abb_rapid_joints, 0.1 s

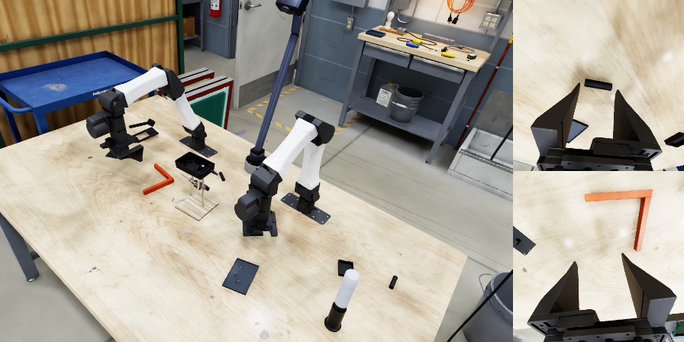R joints 0 27 72 83 89 -1, 398 -296 115, -4 1 -100, -2 100 1, 75. L joints 5 4 120 55 91 48, 303 247 35, 1 1 -100, -68 73 0, 60. Camera 1019 725 921, -65 -46 -60, -63 77 9
T_ROB_R: MoveAbsJ [0.4,27.3,72.4,82.8,89.2,-0.8], vmax, fine, tool0;
T_ROB_R: g_MoveTo 75.0;
T_ROB_L: MoveAbsJ [5.1,4.0,120.3,55.2,90.7,48.2], vmax, fine, tool0;
T_ROB_L: g_MoveTo 60.0;

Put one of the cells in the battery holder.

T_ROB_L: MoveAbsJ [4.6,4.4,121.8,53.2,90.3,47.3], vmax, fine, tool0;
